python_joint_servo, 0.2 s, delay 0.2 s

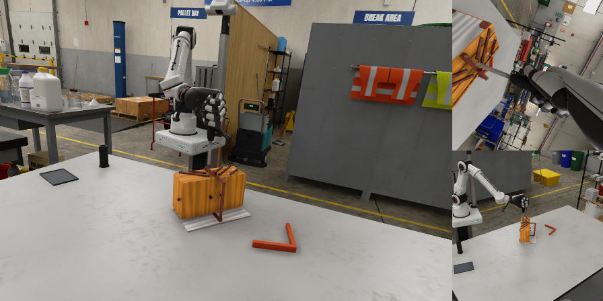R joints -37 15 111 -60 -53 -10, 524 551 322, 68 65 -33, -69 73 0, 0, tips 91 136 113, 31 50 89, 8 51 78, -18 52 67, -42 62 70. Torso joints 482. Base. Camera 1173 1024 503, -81 -51 -30, -56 82 10
arm.servo_j([-0.649, 0.259, 1.945, -1.055, -0.917, -0.182])
arm.gripper.move(0.000)
arm.move_thumb(0.091, 0.136, 0.113)
arm.move_index(0.031, 0.050, 0.089)
arm.move_middle(0.008, 0.051, 0.078)
arm.move_ring(-0.018, 0.052, 0.067)
arm.move_little(-0.042, 0.062, 0.070)
torso.move(0.482)
base.move(0.000, 0.000, 0.000)

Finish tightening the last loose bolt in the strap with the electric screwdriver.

arm.servo_j([-0.630, 0.222, 1.998, -1.064, -0.931, -0.178])
arm.move_thumb(0.091, 0.135, 0.113)
arm.move_index(0.031, 0.051, 0.087)
arm.move_middle(0.008, 0.054, 0.079)
arm.move_ring(-0.018, 0.054, 0.066)
arm.move_little(-0.042, 0.063, 0.070)
